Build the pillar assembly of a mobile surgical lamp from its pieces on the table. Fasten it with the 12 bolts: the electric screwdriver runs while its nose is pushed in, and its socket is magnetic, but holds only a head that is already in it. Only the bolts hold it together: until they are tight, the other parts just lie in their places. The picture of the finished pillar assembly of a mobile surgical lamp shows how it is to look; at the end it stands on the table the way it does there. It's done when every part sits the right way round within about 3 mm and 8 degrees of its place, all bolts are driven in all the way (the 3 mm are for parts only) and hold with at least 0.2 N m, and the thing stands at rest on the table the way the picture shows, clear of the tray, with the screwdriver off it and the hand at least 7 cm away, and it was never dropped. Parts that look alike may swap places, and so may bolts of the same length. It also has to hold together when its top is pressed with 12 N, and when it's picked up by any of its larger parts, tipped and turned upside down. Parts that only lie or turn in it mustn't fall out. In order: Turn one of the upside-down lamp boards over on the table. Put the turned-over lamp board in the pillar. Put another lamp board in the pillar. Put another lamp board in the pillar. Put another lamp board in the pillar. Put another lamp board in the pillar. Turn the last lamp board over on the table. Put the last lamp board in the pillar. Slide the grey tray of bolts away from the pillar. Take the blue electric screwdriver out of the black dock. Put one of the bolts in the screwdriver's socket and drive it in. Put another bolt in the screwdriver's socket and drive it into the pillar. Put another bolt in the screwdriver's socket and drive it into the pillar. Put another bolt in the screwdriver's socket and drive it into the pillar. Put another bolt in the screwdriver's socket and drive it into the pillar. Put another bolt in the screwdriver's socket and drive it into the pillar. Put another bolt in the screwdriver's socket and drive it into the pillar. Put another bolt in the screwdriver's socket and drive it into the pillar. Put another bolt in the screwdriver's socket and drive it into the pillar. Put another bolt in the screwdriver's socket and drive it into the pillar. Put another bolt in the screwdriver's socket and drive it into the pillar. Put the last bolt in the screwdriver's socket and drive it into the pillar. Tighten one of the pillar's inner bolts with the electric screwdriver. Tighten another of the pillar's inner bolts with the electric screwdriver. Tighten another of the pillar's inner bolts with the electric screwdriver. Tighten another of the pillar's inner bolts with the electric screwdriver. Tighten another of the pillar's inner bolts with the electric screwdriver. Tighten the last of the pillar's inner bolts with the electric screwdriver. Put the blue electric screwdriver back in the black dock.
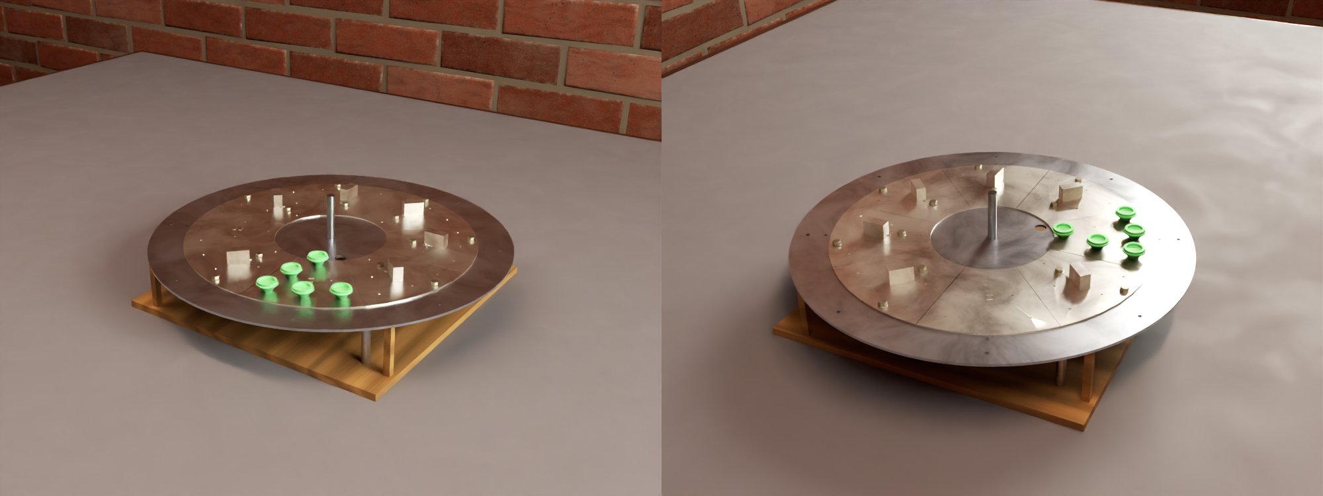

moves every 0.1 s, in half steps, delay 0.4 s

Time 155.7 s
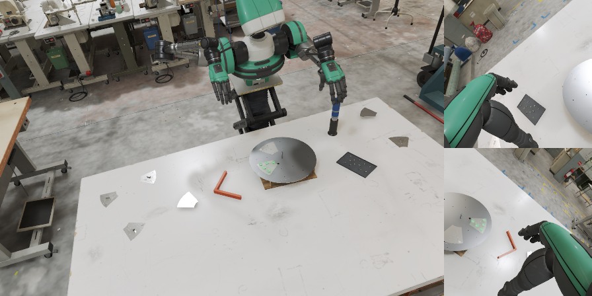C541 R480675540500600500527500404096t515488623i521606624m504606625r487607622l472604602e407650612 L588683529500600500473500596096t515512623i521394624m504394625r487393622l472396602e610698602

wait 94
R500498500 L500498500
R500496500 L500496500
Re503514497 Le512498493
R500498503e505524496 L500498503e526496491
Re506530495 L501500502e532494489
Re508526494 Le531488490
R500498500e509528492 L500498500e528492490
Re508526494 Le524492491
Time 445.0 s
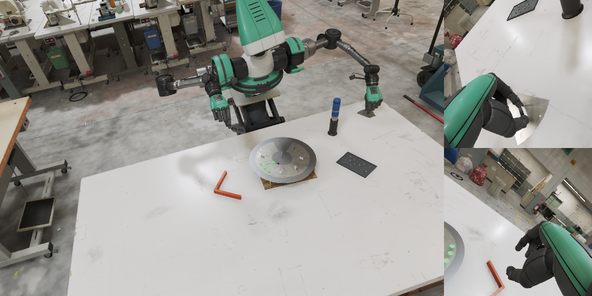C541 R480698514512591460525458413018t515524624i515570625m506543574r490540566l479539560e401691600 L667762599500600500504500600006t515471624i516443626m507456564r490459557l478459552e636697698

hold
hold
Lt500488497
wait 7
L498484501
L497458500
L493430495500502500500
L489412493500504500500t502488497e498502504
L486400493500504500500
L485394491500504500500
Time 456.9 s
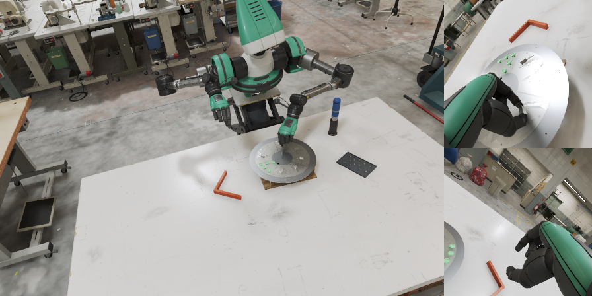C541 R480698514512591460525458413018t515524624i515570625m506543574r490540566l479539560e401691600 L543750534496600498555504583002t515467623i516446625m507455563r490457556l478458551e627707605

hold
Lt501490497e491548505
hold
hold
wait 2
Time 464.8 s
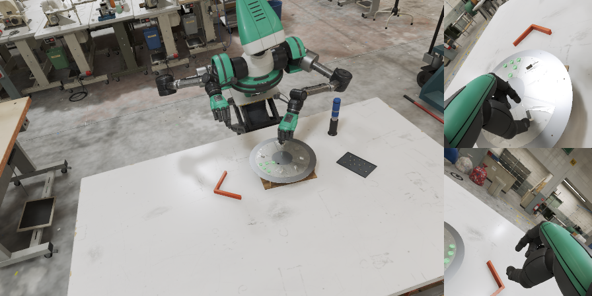C541 R480698514512591460525458413018t515524624i515569625m506543574r490540566l479539560e401691600 L543743534496600498555504584018t515476625i515430626m507456574r490460566l479461560e625713605

L498514501
hold
hold
hold
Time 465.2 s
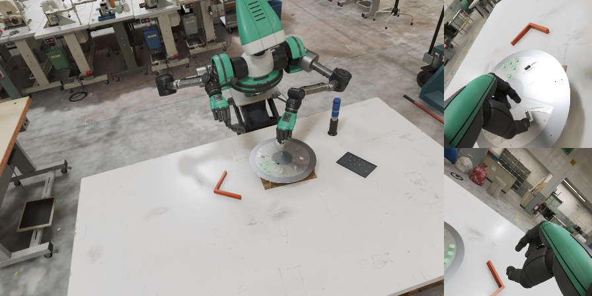C541 R480698514512591460525458413018t515524624i515569625m506543574r490540566l479539560e401691600 L542742534500600500556500583018t515476625i515430626m507456574r490460566l479461560e623711603

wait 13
L500504500
L500516500
L500528500
L502530499
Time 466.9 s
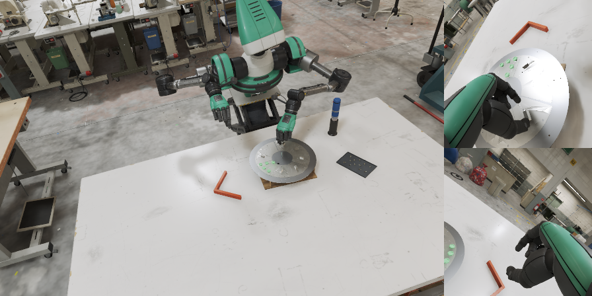C541 R480698514512591460525458413018t515524624i515569625m506543574r490540566l479539560e401691600 L541744534500600500556500583018t515476625i515430626m507456574r490460566l479461560e623712603

L502524499
L500512500499500498500
hold
hold
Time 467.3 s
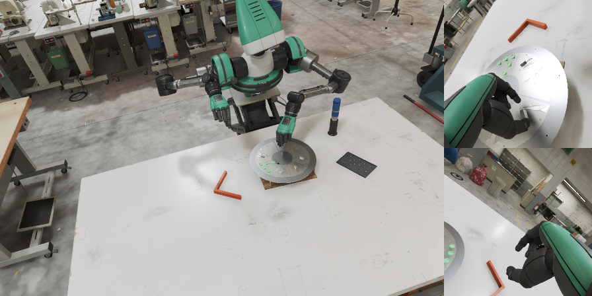C541 R480698514512591460525458413018t515524624i515569625m506543574r490540566l479539560e401691600 L541749534500600500556500583018t515476625i515430626m507456574r490460566l479461560e623714604

Lt500500499
hold
Lt500497500i500503500
L501506502t500496500i500505500
Lt500496500i500505500
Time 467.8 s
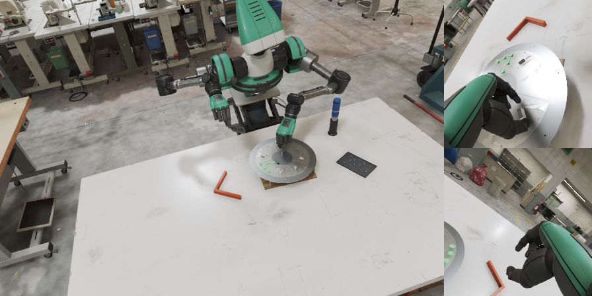C541 R480698514512591460525458413018t515524624i516570625m506543574r490540566l478539560e401691600 L541749534500600500556500583018t515476625i515430626m507456574r490460566l479461560e623715604

Lt500495500i500506500
Li501506500
Lt500496500i501506500
Lt500495500i501506500
Lt500495500i500505500
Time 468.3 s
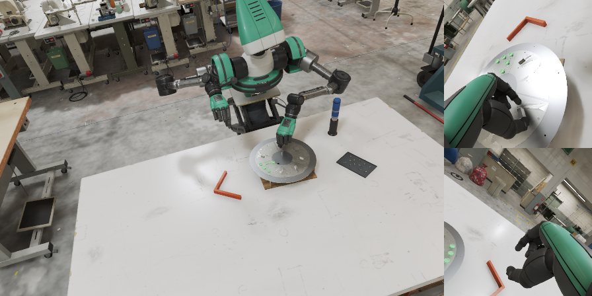C541 R480698514512591460525458413018t515524624i515570625m506543574r490540566l478539560e401691600 L542750534500600499556501583013t515474624i515434626m507456574r490460566l479461560e623715604

Lt500497500i500506500
Lt500500499i501506500
Lt501494498i501505498
Lt501489497i502509496m500500498r500499498l501500498
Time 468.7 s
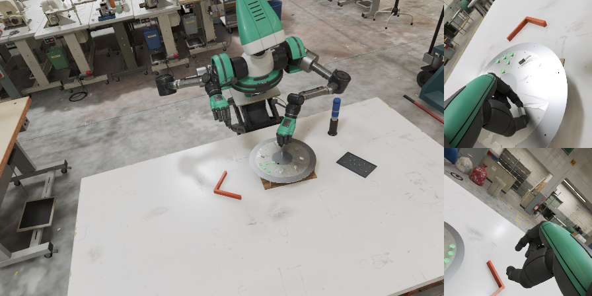C541 R480698514512591460525458413018t515524624i515570625m506543574r490540566l478539560e401691600 L542749534500600499556500583006t515470625i516441626m507456574r490460566l478461560e623715604

Lt501485496i502512495m500500497r500500497
Lm500500497r500500497l501500497
Lm500500497r500500497
Lm500500497r500500497l500500498
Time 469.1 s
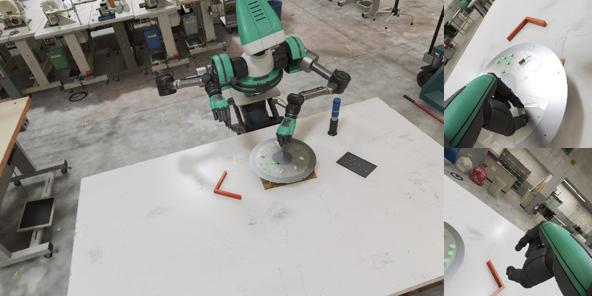C541 R480698514512591460525458413018t515524624i515570625m506543574r490540566l478539560e401691600 L541749534500600499556501583003t515469624i516445626m507456574r490460566l479461560e623715604

Lm500500497r500500497l500500498
Ri499500500 Lm500500497r500500497l500500498
Lt502487497i502511496m500500497
Lt501494498i501505498m500500499r500500499
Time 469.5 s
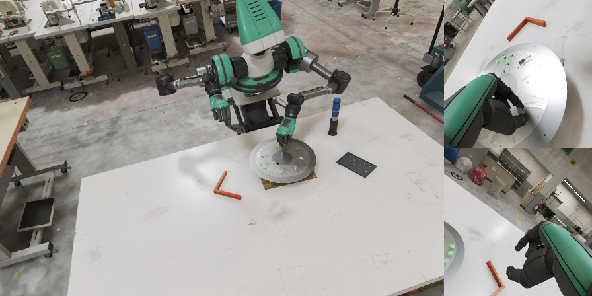C541 R480698514512591460525458413018t515524624i516570625m506543574r490540566l478539560e401691600 L542750534500600499556500583001t515467624i516445626m507456571r490460562l479461556e623715604

Lt500500499i500501500m500500502r500500501l501500501
Lt500502500i500498500r500500502
Lt500502500i500497500
Lt500502500
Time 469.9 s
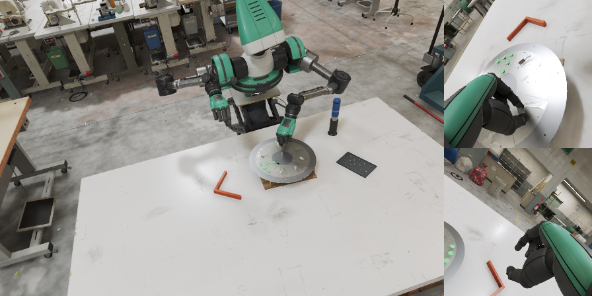C541 R480698514512591460525458413018t515524624i517570625m506543574r490540566l478539560e401691600 L542749534500600499556500583001t515467624i516445626m507456567r491460559l478461554e623715604

Lt500501500i499498500m500500501l500500501
Lt500503500i499495500
hold
Lt500506501i498491501m500500502r500500502l500500501
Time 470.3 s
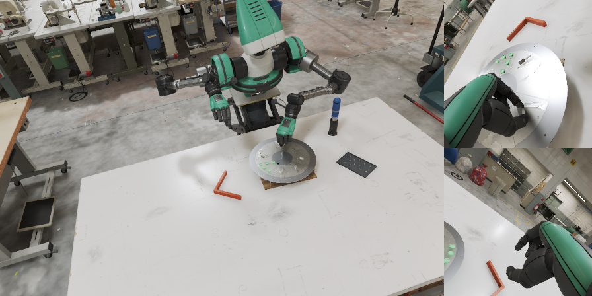C541 R480698514512591460525458413018t515524624i516570625m506543574r490540566l478539560e401691600 L542750534500600499556500583004t515469624i516444625m507456569r490460561l479461555e623715604

Li498490501r500499503l500500502
Lt500508501i498488501m499501503r500500504l500500503
Lt501507501m499500502
L503504500t501509501i499491500m500500502r500500502
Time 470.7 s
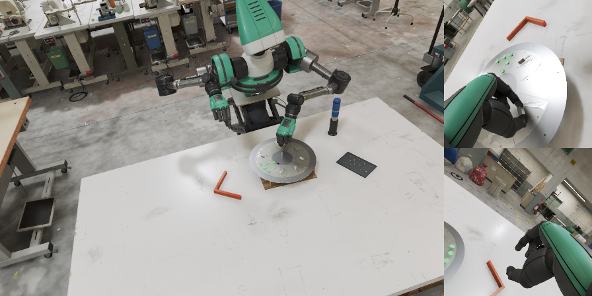C541 R480698514512591460525458413018t515524624i515570625m506543574r490540566l478539560e401691600 L542750534500600500556500583005t515469623i516442624m507456570r490460561l479461556e623715604

L503502500t501509500i499492500
L500498500t501509500i500494500l501500501
L500494500t500502500i501499500
L500486500t500492500i501504500
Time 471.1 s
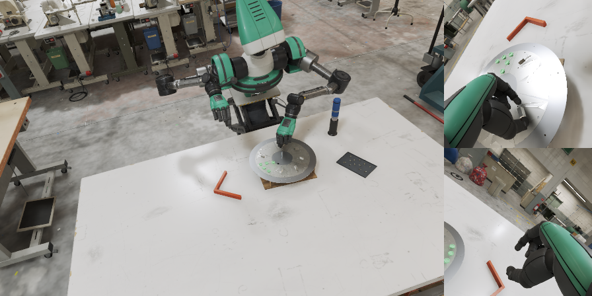C541 R480698514512591460525458413018t515524624i516570625m506543574r490540566l478539560e401691600 L542749534500600499556500583015t515474624i515432625m506456573r490460565l478461559e623715604

L500478503t500486499i501510499m500500498r500500498l500500498
L500474503t500485497i501512498m500500497r500500497
L500472500i501509498m500500497r500500497l501500497
L500478500t499507501i499495501m500500502r500500502l500500502
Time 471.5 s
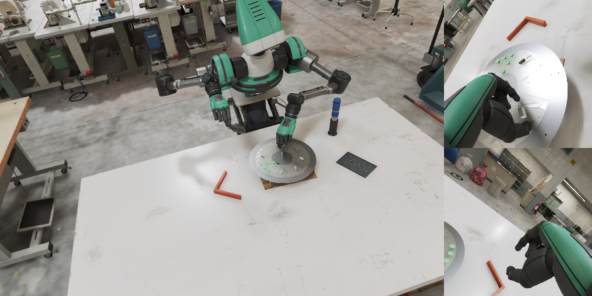C541 R480698514512591460525458413018t515524624i516570625m506543574r490540566l478539560e401691600 L542749534500600500556500583025t516481624i515426625m507456574r490460566l479461560e623715604

Lm500500502r500500502l500500502
Lm499500502r500500502
Lm499500501r500500501
Lm500500501
